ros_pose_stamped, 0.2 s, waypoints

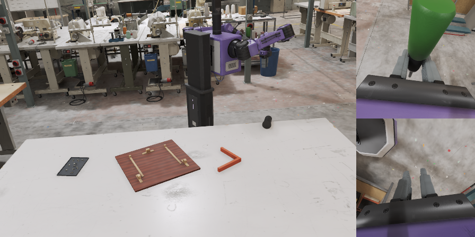R 465 -41 872, 0 -1 -100, 96 29 -1, 22. L 607 311 1002, 70 -50 -50, -58 -81 0, 31. Base. Camera -1215 -1709 1562, 43 80 -43, 86 -50 -7
right_pose: {position: {x: 0.4650, y: -0.0407, z: 0.8717}, orientation: {x: -0.595, y: -0.803, z: 0.004, w: 0.000}}
right_gripper: {position: 0.0223}
left_pose: {position: {x: 0.6071, y: 0.3111, z: 1.0024}, orientation: {x: 0.825, y: -0.264, z: 0.476, w: 0.152}}
left_gripper: {position: 0.0308}
base: {forward: 0.0000, left: 0.0000, turn_left: 0.000}

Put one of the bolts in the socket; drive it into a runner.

right_pose: {position: {x: 0.4614, y: -0.0719, z: 0.8715}, orientation: {x: -0.620, y: -0.785, z: 0.004, w: 0.001}}
left_pose: {position: {x: 0.6260, y: 0.2705, z: 1.0031}, orientation: {x: 0.815, y: -0.290, z: 0.474, w: 0.164}}
left_gripper: {position: 0.0000}
base: {forward: -0.0035, left: 0.0000, turn_left: 0.001}
